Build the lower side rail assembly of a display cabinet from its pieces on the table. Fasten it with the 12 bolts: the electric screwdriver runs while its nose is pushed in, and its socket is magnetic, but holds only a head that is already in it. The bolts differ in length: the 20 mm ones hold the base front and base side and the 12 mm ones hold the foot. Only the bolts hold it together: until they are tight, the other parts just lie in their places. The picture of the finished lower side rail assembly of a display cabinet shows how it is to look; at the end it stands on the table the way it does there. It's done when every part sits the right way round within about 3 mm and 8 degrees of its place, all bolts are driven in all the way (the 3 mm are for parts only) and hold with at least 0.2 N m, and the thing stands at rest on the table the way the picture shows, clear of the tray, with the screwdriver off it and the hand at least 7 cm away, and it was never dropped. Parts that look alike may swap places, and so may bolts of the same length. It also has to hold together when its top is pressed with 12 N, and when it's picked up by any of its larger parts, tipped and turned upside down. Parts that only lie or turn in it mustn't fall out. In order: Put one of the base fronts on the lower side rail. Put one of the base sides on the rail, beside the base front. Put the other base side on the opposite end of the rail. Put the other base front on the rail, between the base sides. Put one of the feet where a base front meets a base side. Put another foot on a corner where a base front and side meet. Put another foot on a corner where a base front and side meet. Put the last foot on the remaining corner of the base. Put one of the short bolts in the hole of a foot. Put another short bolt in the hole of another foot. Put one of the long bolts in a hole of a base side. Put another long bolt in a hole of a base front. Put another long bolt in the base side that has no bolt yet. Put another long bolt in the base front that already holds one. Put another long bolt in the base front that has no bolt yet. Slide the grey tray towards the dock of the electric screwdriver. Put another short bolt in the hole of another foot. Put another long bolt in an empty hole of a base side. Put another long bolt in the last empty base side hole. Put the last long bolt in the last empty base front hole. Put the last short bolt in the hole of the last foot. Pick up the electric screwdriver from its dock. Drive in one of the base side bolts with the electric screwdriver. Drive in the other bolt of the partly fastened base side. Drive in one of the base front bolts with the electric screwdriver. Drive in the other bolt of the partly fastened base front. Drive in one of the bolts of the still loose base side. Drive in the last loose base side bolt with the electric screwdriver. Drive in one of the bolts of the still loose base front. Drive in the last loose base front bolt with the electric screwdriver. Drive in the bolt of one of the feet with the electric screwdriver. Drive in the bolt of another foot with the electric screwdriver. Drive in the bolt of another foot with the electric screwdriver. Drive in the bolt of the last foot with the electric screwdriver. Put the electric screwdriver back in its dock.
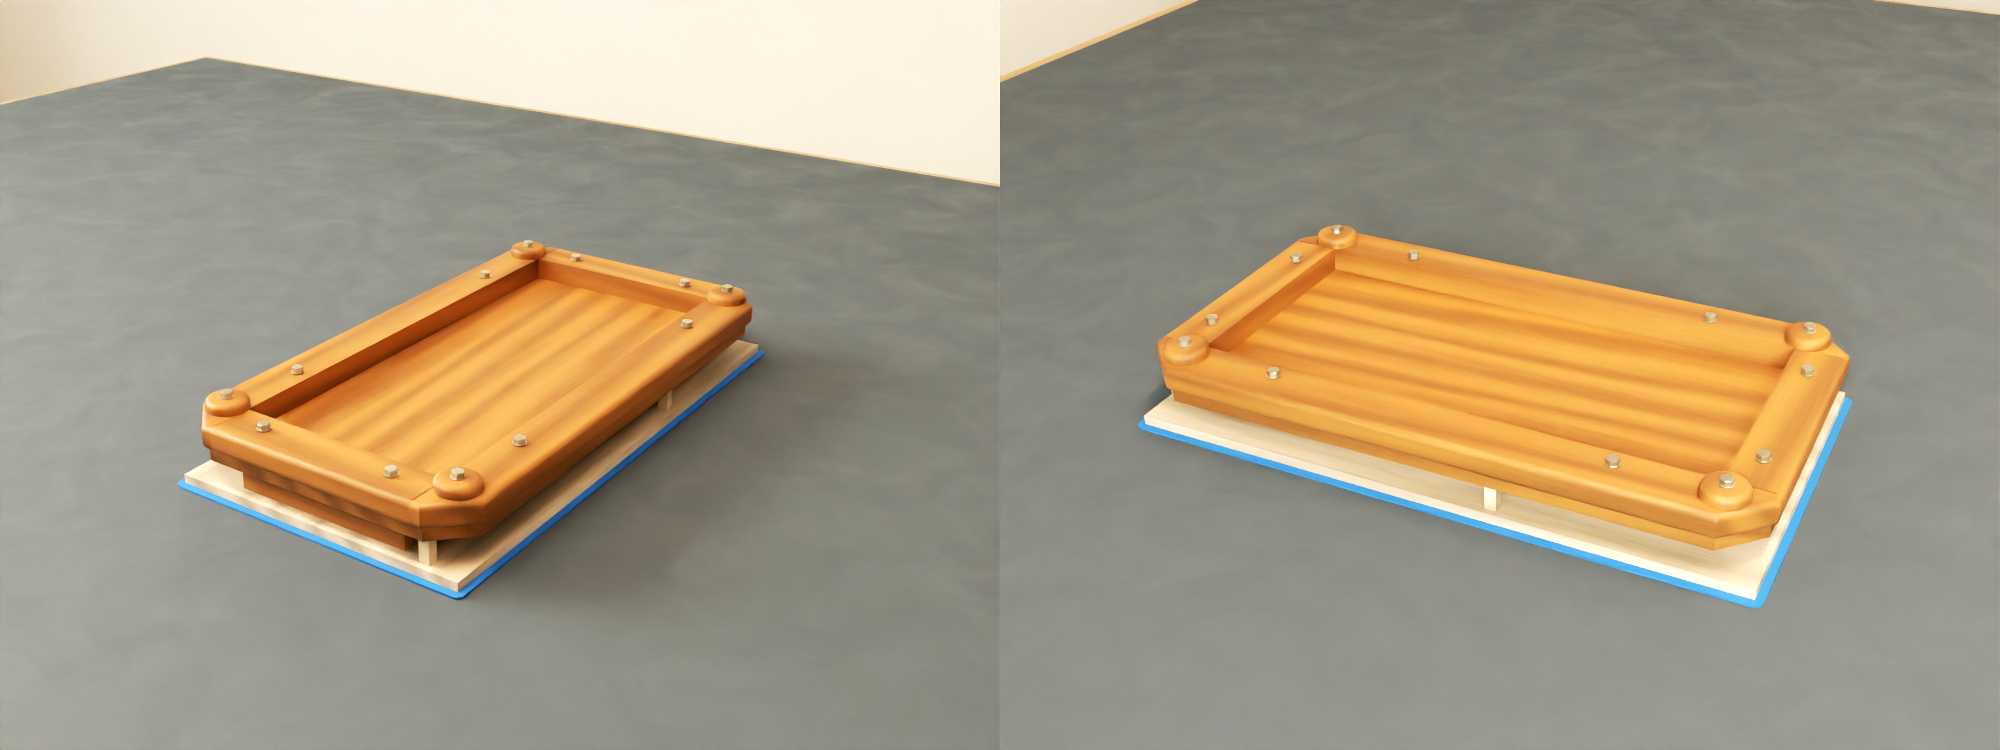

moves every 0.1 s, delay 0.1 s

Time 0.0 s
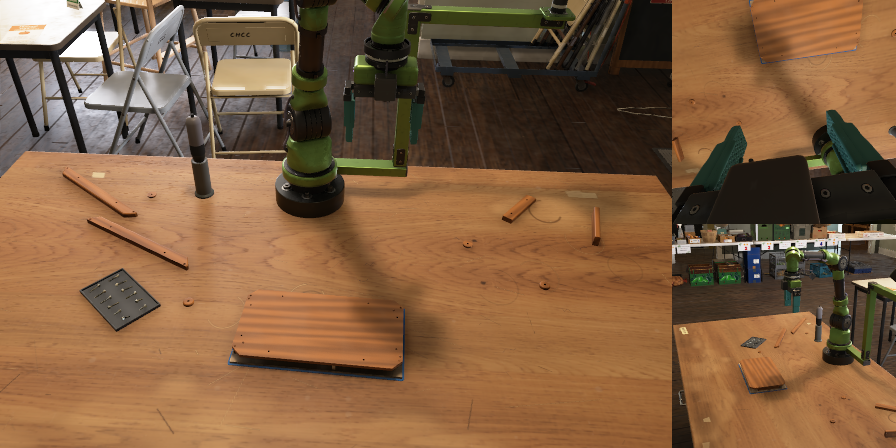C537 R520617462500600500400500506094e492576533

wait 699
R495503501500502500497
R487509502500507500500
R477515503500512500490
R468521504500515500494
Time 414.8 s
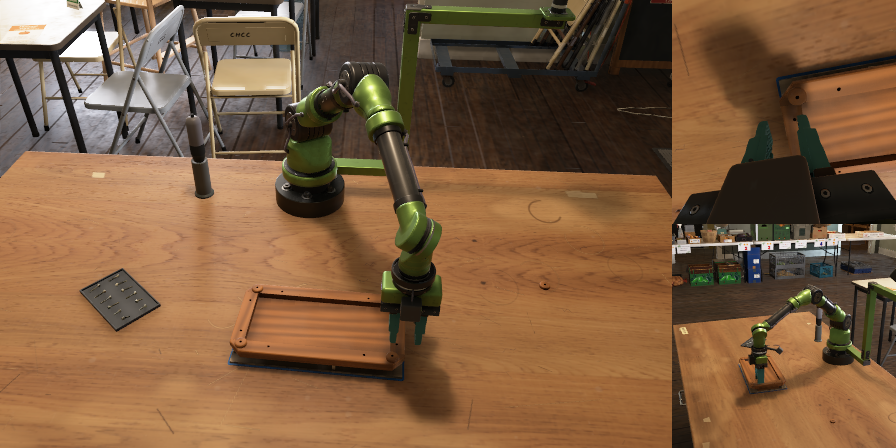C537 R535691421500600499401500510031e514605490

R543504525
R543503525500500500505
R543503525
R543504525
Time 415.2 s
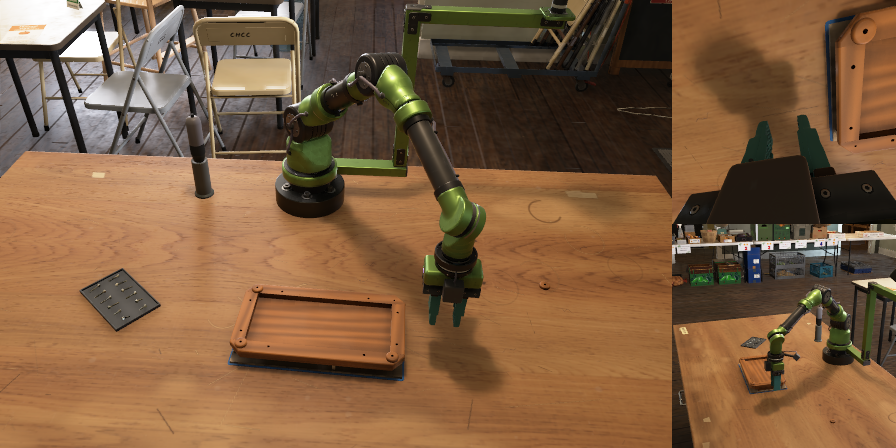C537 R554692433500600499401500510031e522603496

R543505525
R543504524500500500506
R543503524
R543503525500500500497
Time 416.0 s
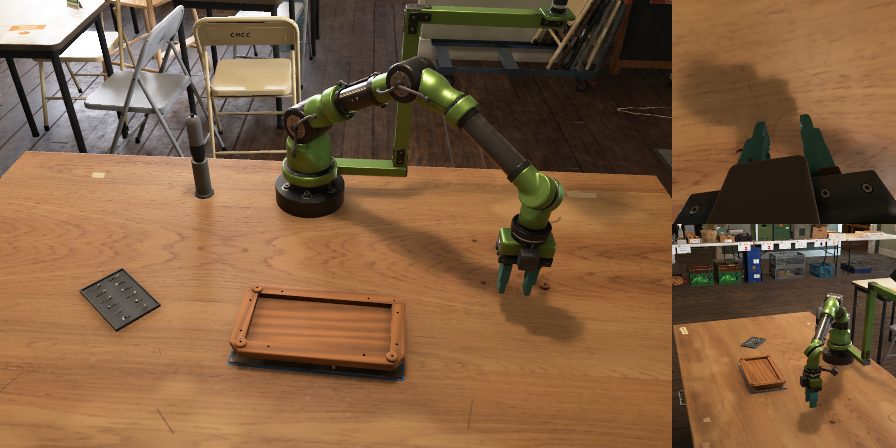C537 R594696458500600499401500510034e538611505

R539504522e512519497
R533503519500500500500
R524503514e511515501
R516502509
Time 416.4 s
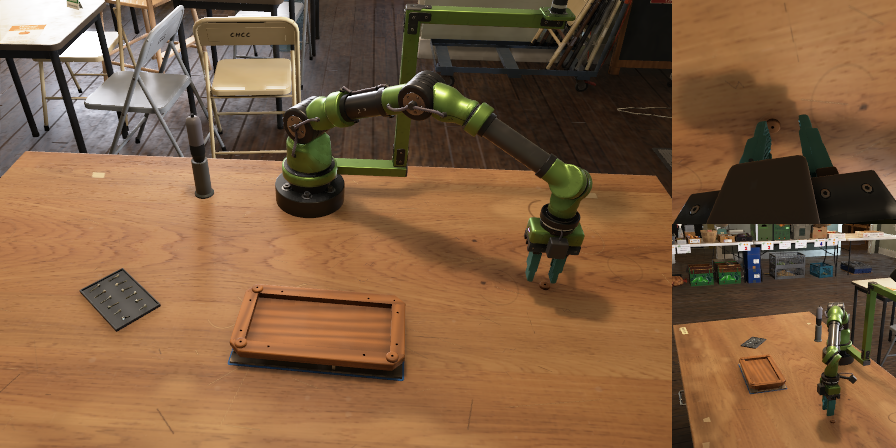C537 R608698467499600499401499510034e544619505

R509501504
R505501503e500504497
R503500501
hold
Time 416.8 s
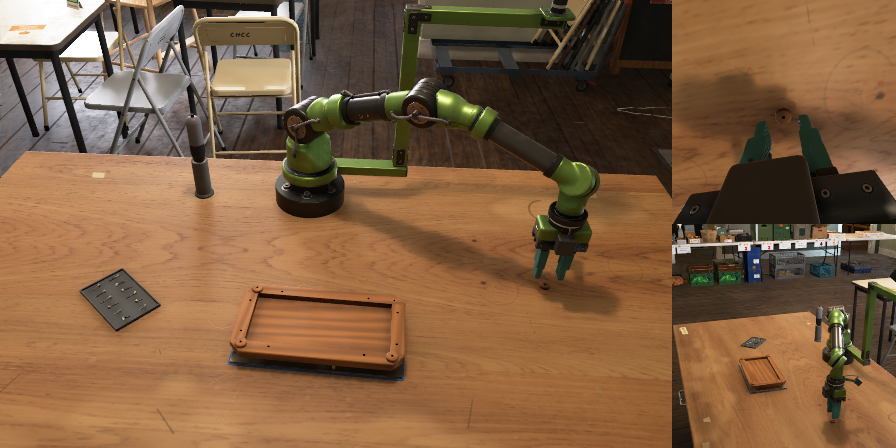C537 R611698469499600500401500510034e545621504

hold
hold
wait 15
R500503500
R500508500
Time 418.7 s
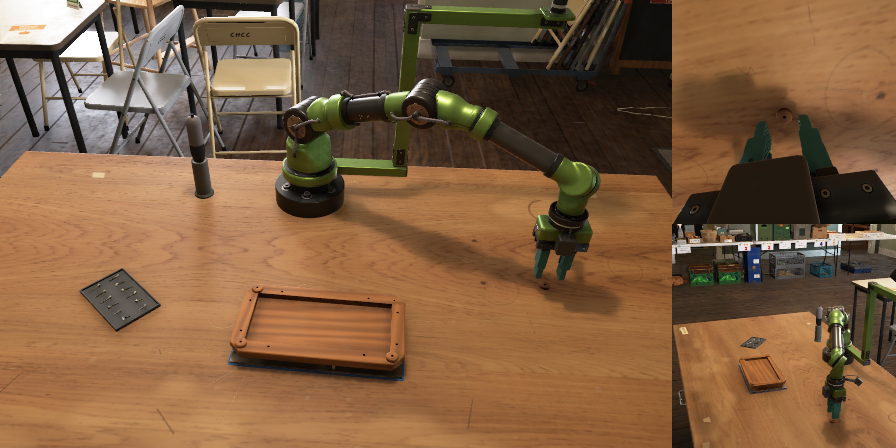C537 R611698468500600499401500510034e545621504

R499513500
R499515500
R500513500501501499500
R501510500
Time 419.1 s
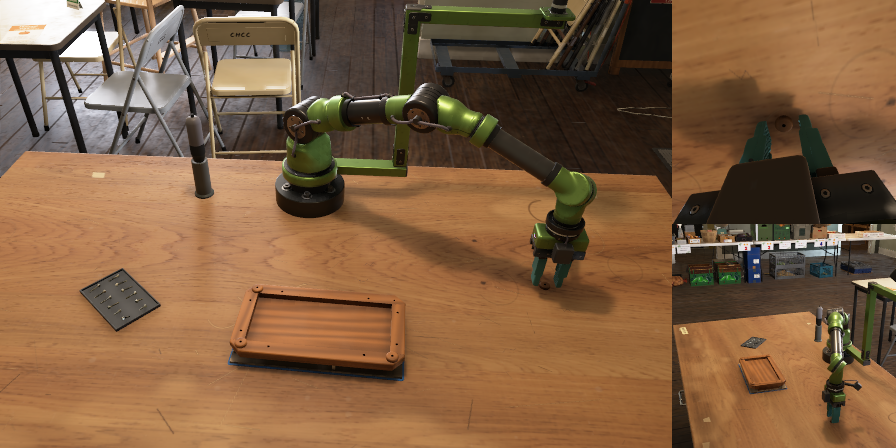C537 R611704468500600500401500511034e545624503

R501506500500500500500
hold
R500501500
R500500500500500500466
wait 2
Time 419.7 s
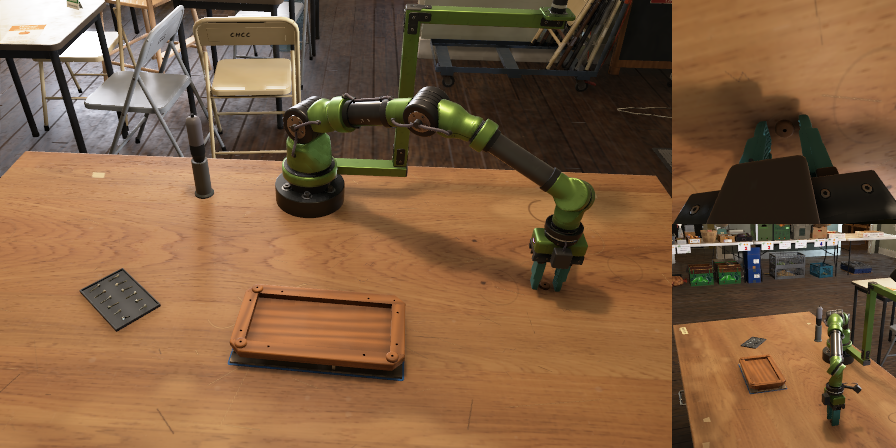C537 R611706469500600500401500511034e546625503

hold
hold
hold
hold
hold
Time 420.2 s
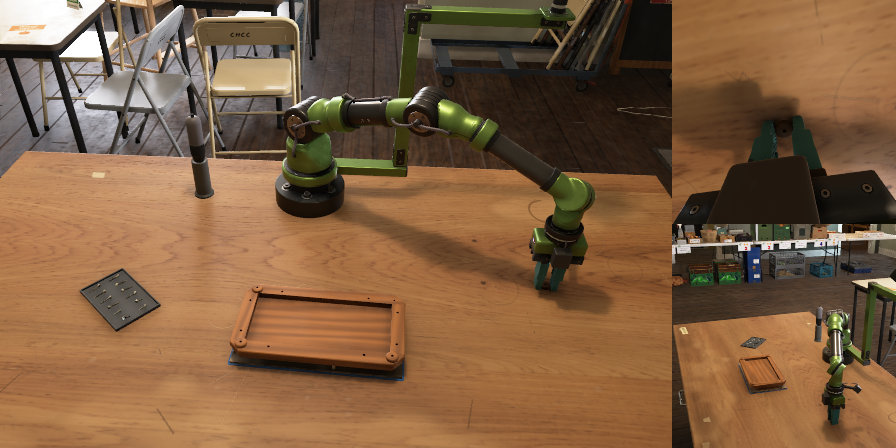C537 R611706469500600500401500511021e546625503

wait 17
R500498500
R499489499
R495480498
R479481495500504500500
R463487492500507500500
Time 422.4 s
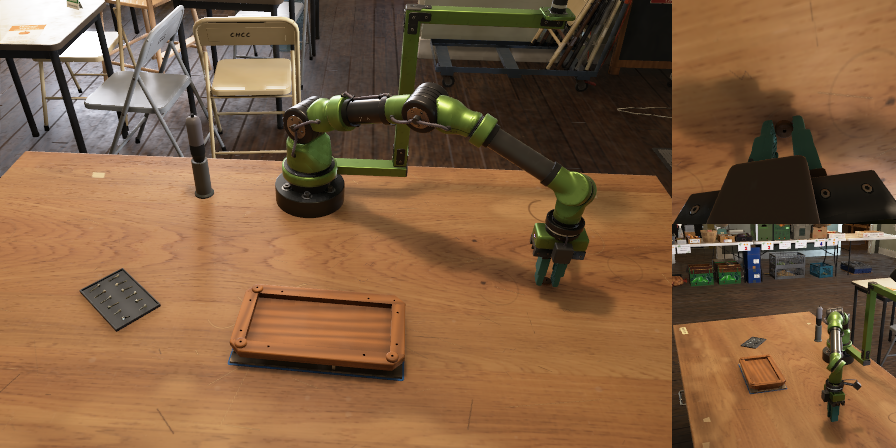C537 R609700468500600500401500512021e542618503

R453491490500509500500
R449494490500509501500
R448494489500509501500
R448494489501510500500
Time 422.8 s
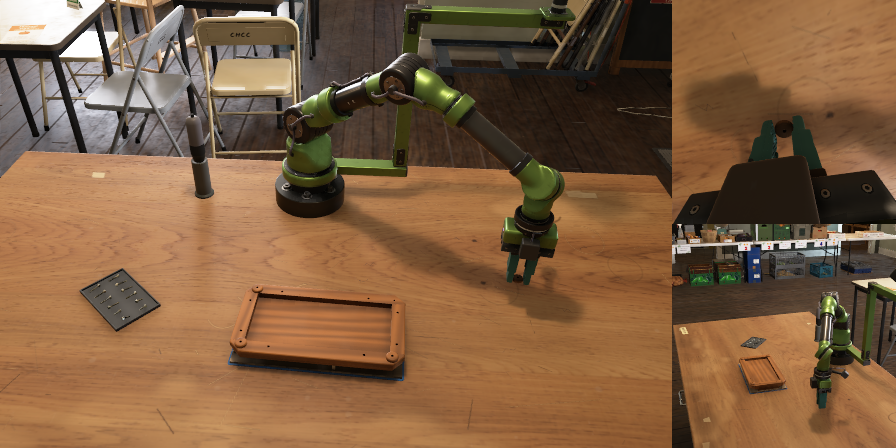C537 R588697463500600500403500525021e528603502

R448494488501510500500
R448494488500510501500
R448494489500510501500
R448495489500509500500
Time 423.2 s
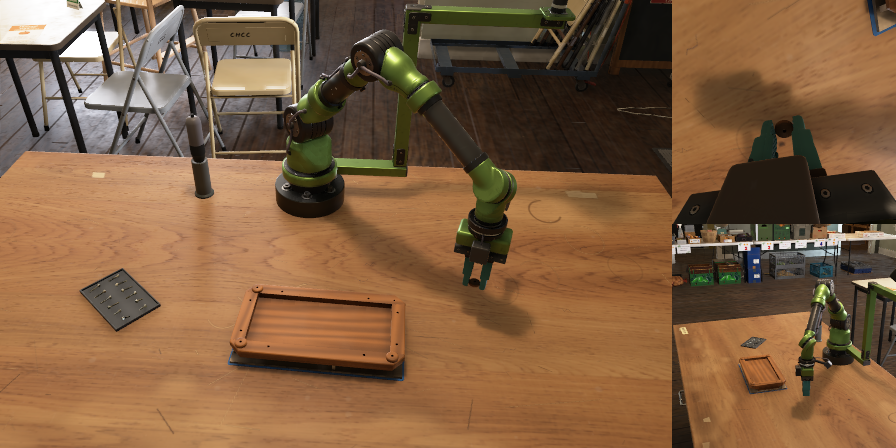C537 R565694457500600500408500540021e516594503

R449495488500509500500
R450494489500509501500
R453494490501509501500
R458497490501508500500
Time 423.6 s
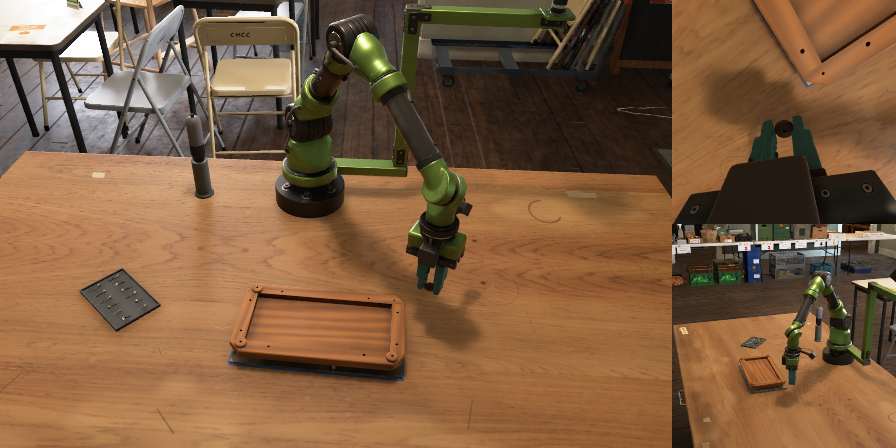C537 R542691451500600500415500552021e506589505

R470504493500506500500
R482510496500504500500
R491511498
R497508499
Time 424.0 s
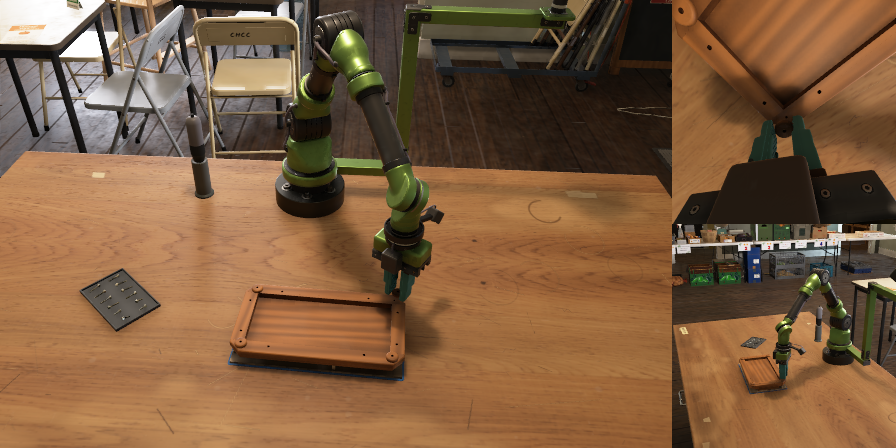C537 R531693449501600501419500559021e503589504

R500505500
R501504500
hold
hold
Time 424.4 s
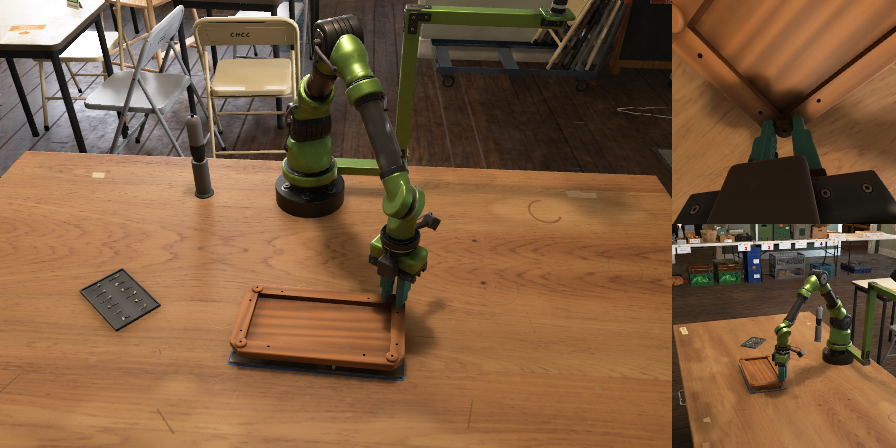C537 R530696448500600501419500559021e503590502

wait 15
R500501500
hold
R500502500
hold
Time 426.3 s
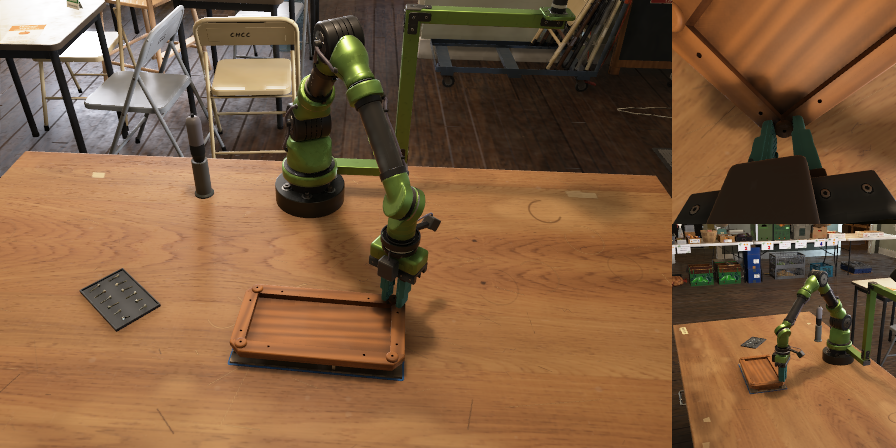C537 R531696448500600500419500559021e503590502

hold
hold
hold
hold
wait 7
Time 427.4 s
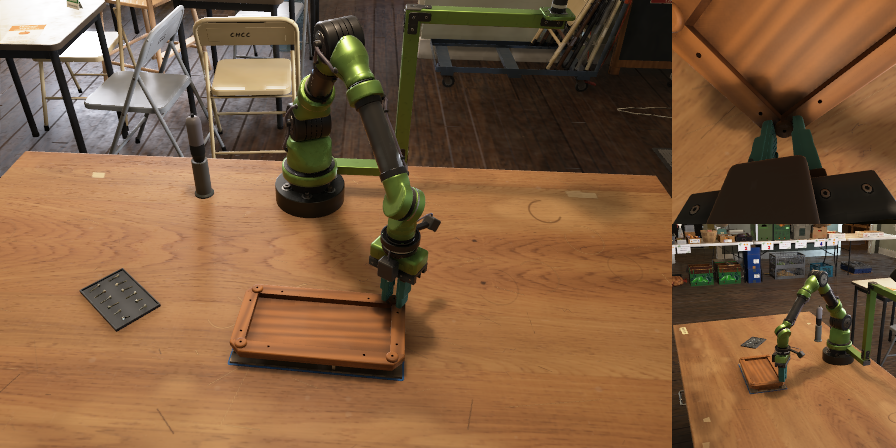C537 R531696448500600500419500559021e503590502

hold
hold
hold
hold
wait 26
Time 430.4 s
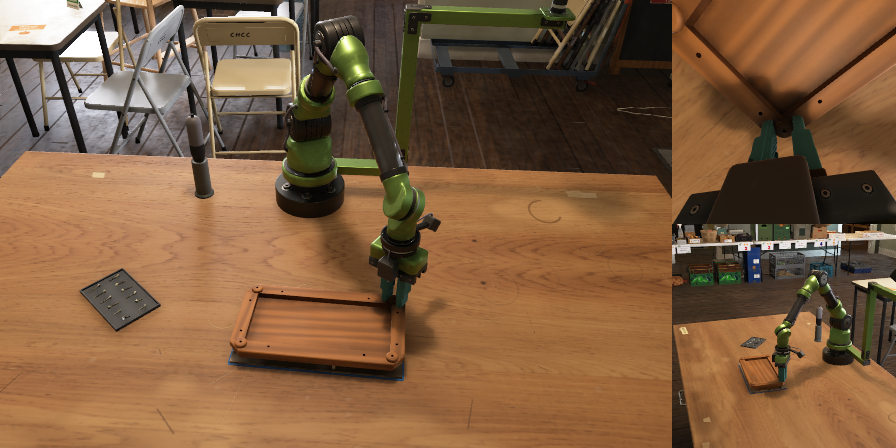C537 R531696448500600500419500559021e503590502

hold
hold
hold
hold
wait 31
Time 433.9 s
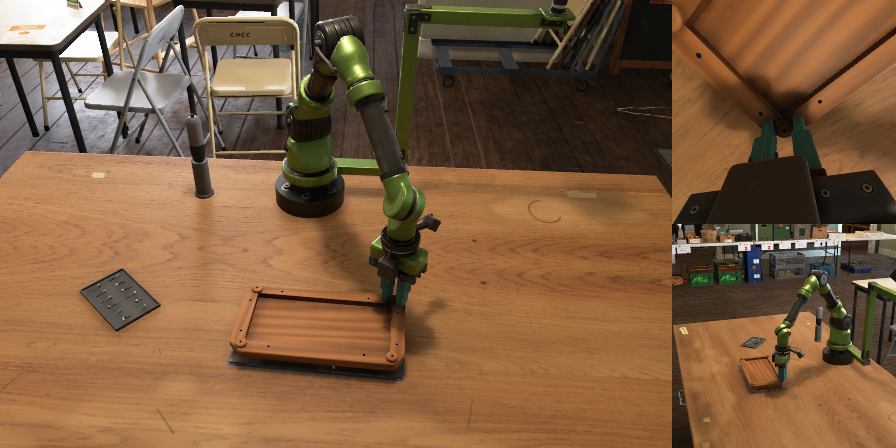C537 R531696448500600500419500559021e503590502

hold
hold
hold
hold
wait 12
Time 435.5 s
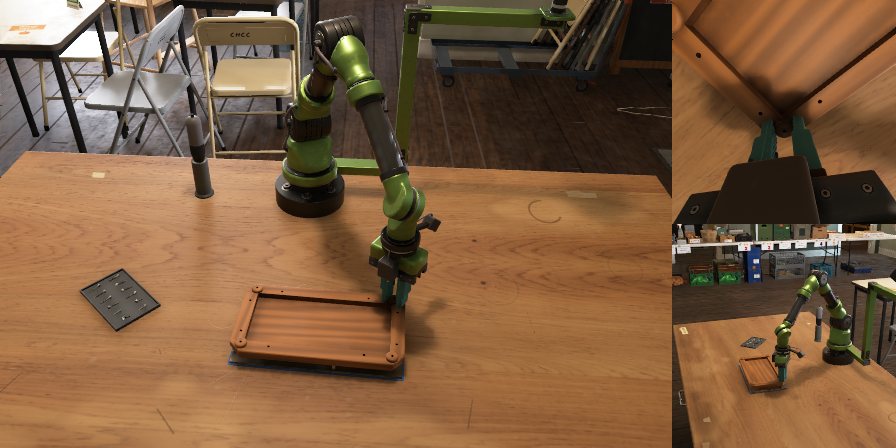C537 R531696448500600500419500559021e503590502

hold
hold
hold
hold
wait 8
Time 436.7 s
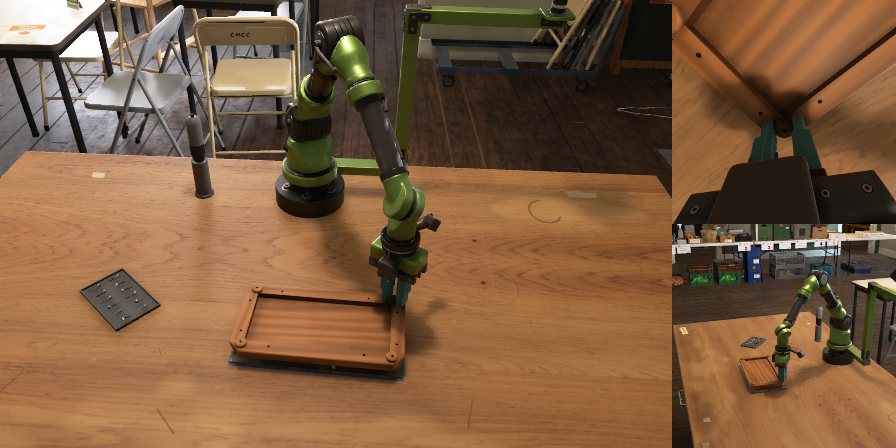C537 R531696448500600500419500559021e503590502

hold
hold
hold
hold
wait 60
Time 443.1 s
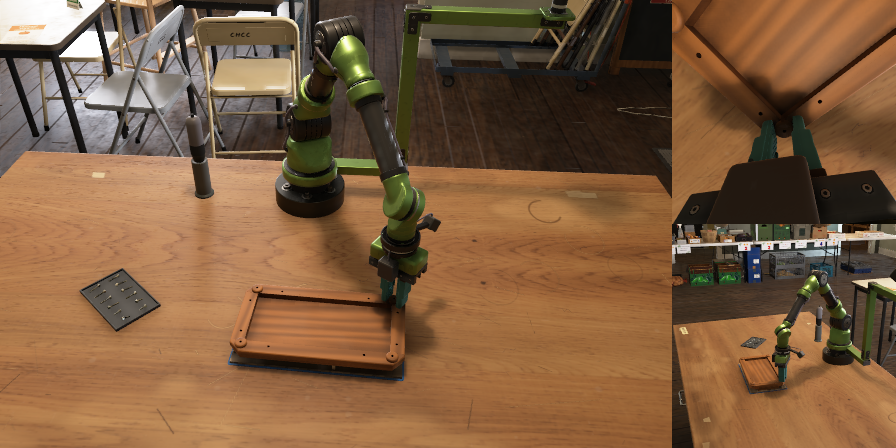C537 R531696448500600500419500559021e503590502

hold
hold
hold
hold
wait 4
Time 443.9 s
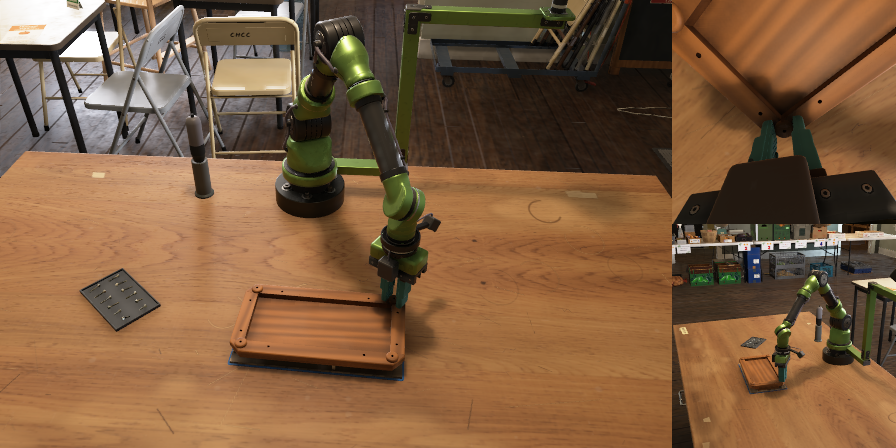C537 R531696448500600500419500559021e503590502

hold
hold
hold
hold
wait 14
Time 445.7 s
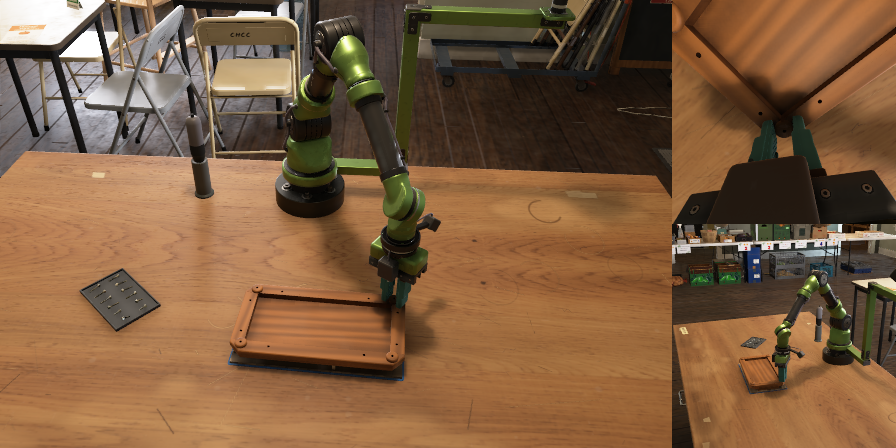C537 R531696448500600500419500559021e503590502

hold
hold
hold
hold
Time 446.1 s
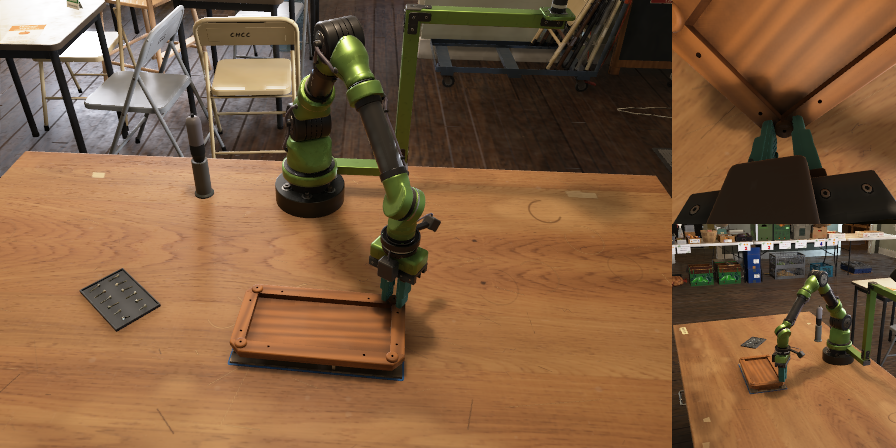C537 R531696448500600500419500559021e503590502

hold
hold
hold
hold
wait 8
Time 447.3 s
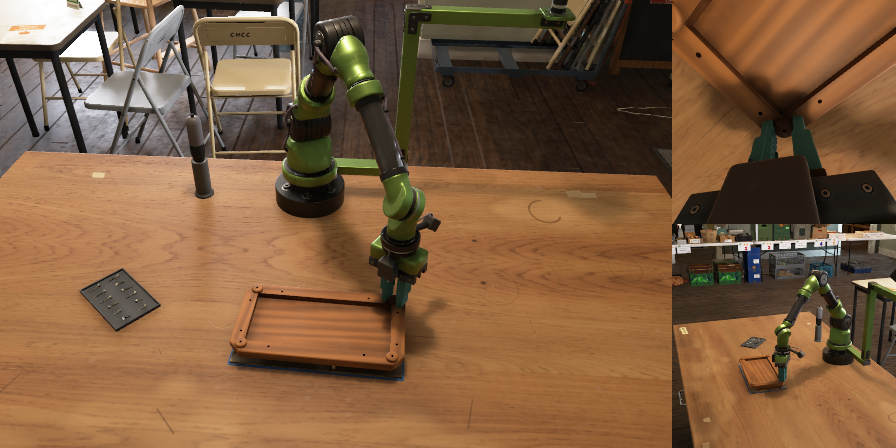C537 R531696448500600500419500559021e503590502

hold
hold
hold
hold
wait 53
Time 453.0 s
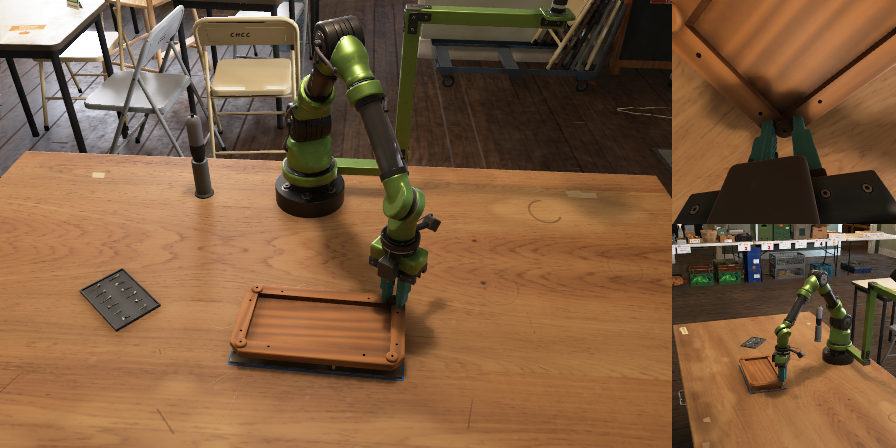C537 R531696448500600500419500559021e503590502

hold
hold
hold
hold
hold
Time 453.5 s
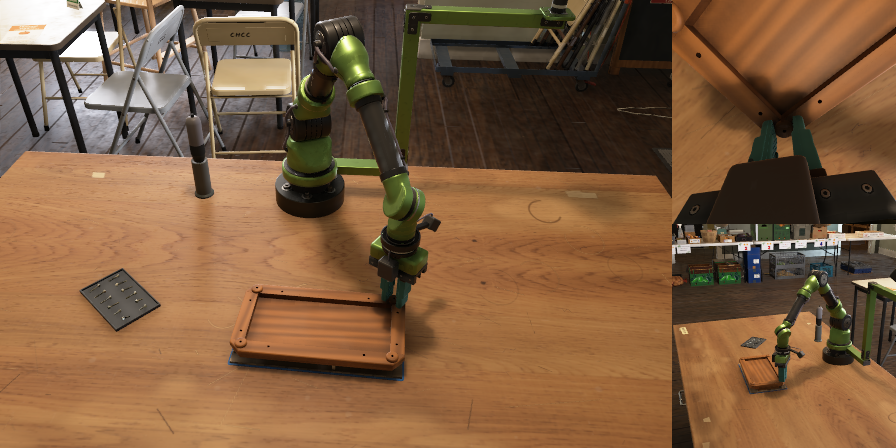C537 R531696448500600500419500559021e503590502

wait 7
R500500500500500500514
R500500500500500500510
hold
hold
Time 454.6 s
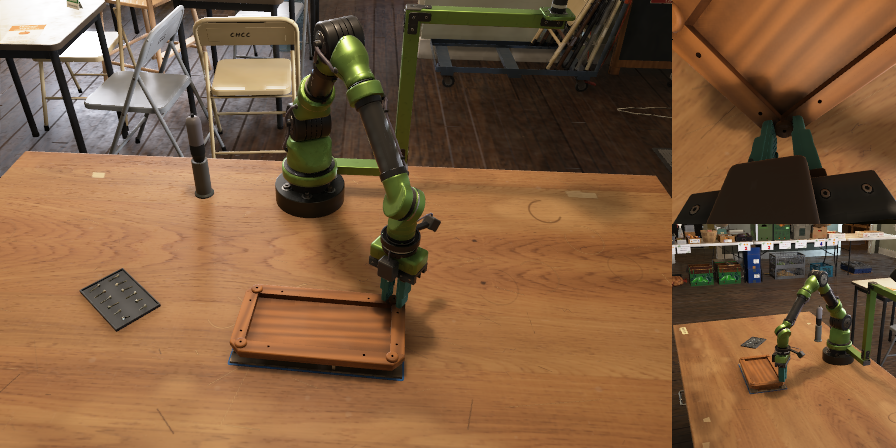C537 R531696448500600500419500559021e503590502

hold
hold
hold
R499492501
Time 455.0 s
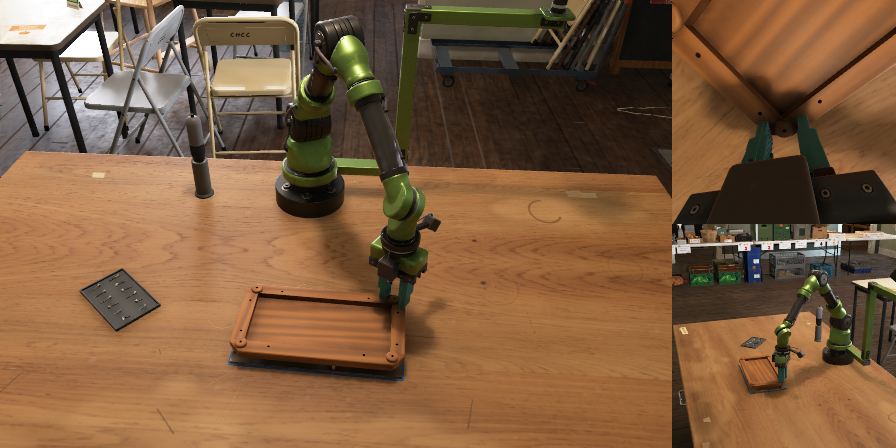C537 R531696448500600500419500559031e503590502

R497481502499499501500
R485479509497495503503
R470483518495491506496
R460486523494488508500
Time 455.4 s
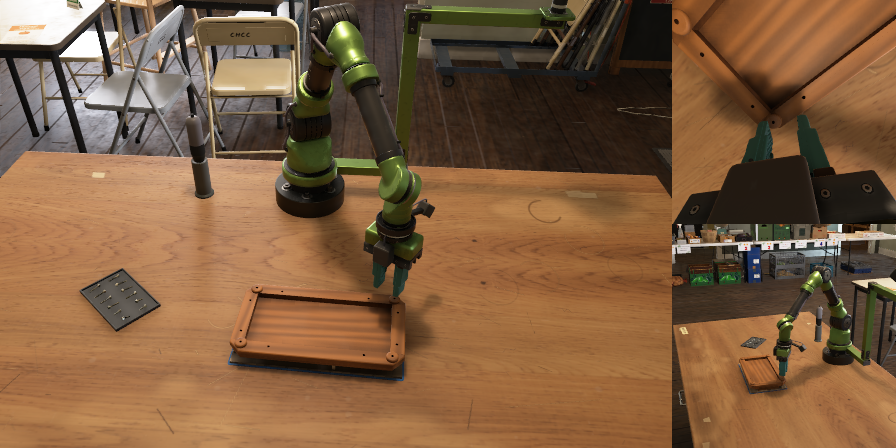C537 R524689452496600496415499553031e500584511

R455486525493487508493
R454485525492486508500
R455484524492485507497
R454484521491484506500
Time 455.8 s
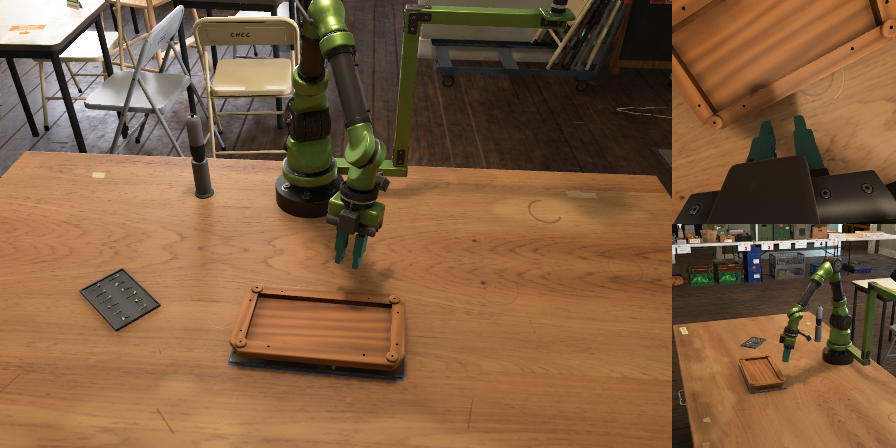C537 R506683462488598483407495537021e494577525

R453485519491484505497
R452489511492486502500
R451494501493489500500
R452499494495492498500
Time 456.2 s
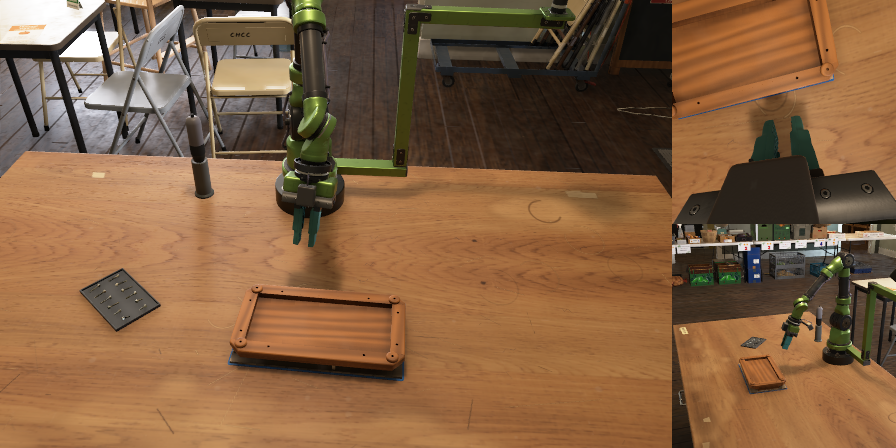C537 R482677467491593466401495514018e486574547

R454502490497493497496
R453506487498496497500
R452510484499499497500
R452512482500500497500
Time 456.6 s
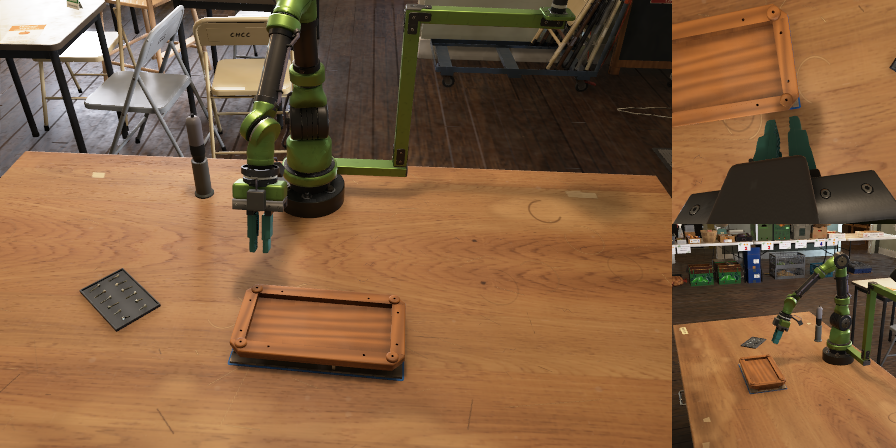C537 R463679462498593463400501508014e485574541

R453512482501501497497
R452513483498503497507
R451514483494507498500
R451514483491510500500
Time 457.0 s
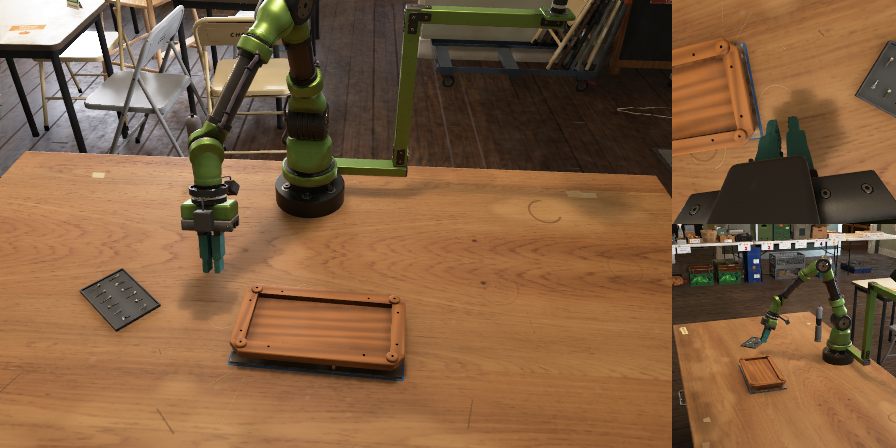C537 R439686452500592460401507514011e478580518

R450513484489513501500
R451512486488516503500
R454511490488517505500e469511497
R459509494490517505500
